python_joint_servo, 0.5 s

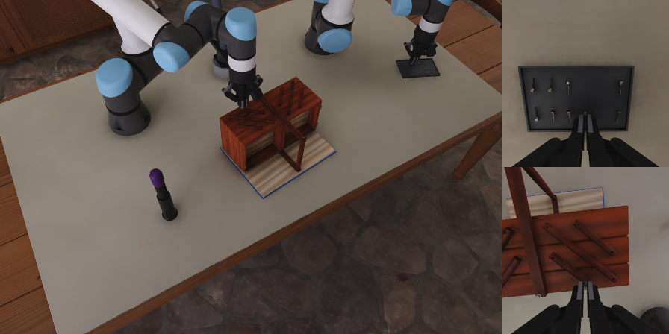R joints 28 -10 119 110 90 28, 351 -115 212, 0 0 -100, 0 -100 0, 4. L joints -62 3 142 145 90 93, 337 663 29, -1 0 -100, -42 -91 1, 3. Camera 1093 -509 1119, -48 27 -83, 49 87 0
right.servo_j([0.483, -0.169, 2.081, 1.920, 1.565, 0.481])
right.gripper.move(0.004)
left.servo_j([-1.087, 0.048, 2.475, 2.522, 1.568, 1.623])
left.gripper.move(0.003)

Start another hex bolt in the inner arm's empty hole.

right.servo_j([0.482, -0.169, 2.088, 1.926, 1.565, 0.285])
right.gripper.move(0.000)
left.gripper.move(0.004)
